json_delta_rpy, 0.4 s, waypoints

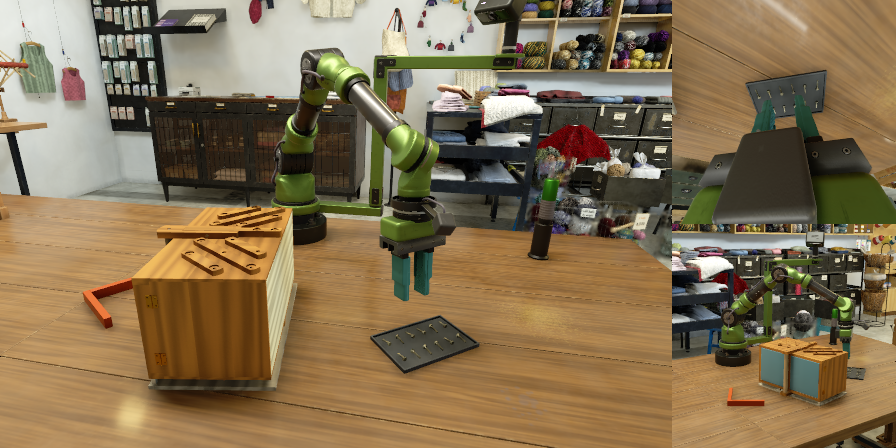R 414 326 84, 6 5 -100, -65 76 0, 31. Camera 1021 324 400, -93 -19 -33, -21 98 1

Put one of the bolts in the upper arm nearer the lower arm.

{"arm": {"position": {"x": 26.9, "y": 15.0, "z": -39.6}, "rotation": {"roll": -1.4, "pitch": 1.6, "yaw": 4.5}}}
